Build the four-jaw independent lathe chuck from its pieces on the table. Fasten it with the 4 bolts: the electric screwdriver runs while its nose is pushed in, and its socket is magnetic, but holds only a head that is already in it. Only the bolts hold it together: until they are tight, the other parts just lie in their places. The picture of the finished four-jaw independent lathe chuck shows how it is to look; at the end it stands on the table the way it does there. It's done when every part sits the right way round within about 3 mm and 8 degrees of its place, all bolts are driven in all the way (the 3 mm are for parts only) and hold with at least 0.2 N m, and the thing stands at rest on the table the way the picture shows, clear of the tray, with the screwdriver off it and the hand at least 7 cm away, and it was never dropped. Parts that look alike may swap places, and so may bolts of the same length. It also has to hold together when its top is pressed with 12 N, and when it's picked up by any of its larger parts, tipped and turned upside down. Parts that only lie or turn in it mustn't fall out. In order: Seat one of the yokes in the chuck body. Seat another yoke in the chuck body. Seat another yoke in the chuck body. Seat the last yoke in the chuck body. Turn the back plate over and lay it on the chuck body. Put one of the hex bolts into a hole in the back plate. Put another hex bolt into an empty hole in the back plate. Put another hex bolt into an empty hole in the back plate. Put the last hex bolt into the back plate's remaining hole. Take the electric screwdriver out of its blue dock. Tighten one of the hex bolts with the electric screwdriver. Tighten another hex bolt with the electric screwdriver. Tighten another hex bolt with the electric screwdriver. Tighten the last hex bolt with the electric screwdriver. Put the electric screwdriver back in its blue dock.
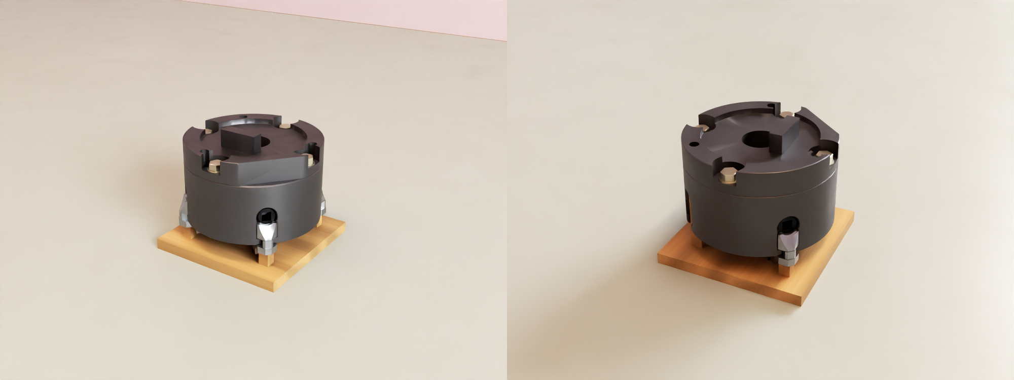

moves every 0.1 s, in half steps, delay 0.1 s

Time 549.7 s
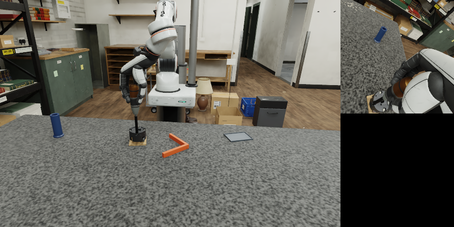C521 R464570468501600501420501559028t522545675i533593678m508594677r486561579l469559572e495484552

hold
hold
R499504503
hold
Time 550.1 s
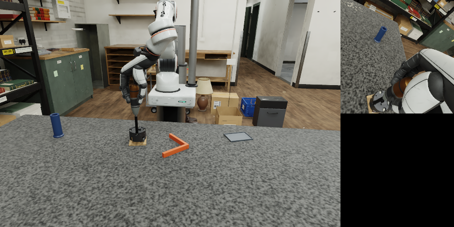C521 R464570468501600501420501559028t522545675i533593678m508594677r486561579l469559572e495484552

R499506503
R502508504
R502506504t500521494
hold
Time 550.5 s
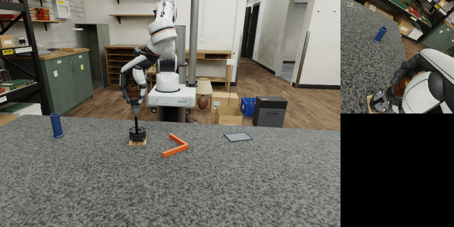C521 R464570468501600501420501559028t522544675i533593678m508594677r486561579l469559572e495484552

hold
R499506503t501522493i499491498
hold
R500506504
